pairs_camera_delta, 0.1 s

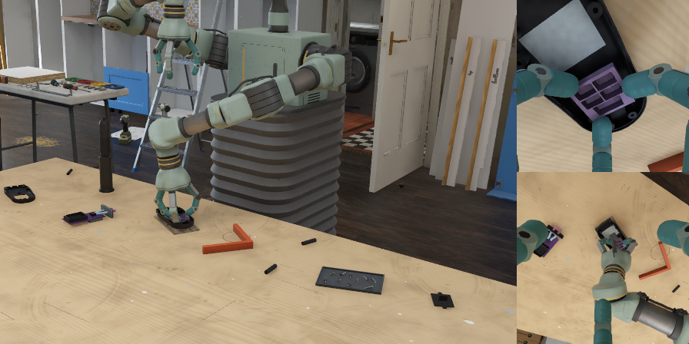R -238 -287 1929, -3 96 29, 80 20 -57, 99, tips 0 -58 146, 50 29 146, -50 29 146. L -215 126 1855, 14 94 30, 87 -26 42, 40, tips 0 26 133, 25 -16 133, -25 -15 133. Base. Camera 689, 3 -96 -29

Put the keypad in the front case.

R: position x=+0 y=+0 z=+0 rotation rx=+0.0 ry=+0.0 rz=+0.1 grip=+1 thumb thumb_x=+0 thumb_y=+0 thumb_z=+0 index index_x=+0 index_y=+0 index_z=+0 middle middle_x=+0 middle_y=+0 middle_z=+0 | L: position x=+0 y=+1 z=+0 grip=-14 thumb thumb_x=+0 thumb_y=-3 thumb_z=-2 index index_x=-9 index_y=+3 index_z=-5 middle middle_x=+8 middle_y=+3 middle_z=-4 | base forward=+0 left=+0 turn_left=+0.0
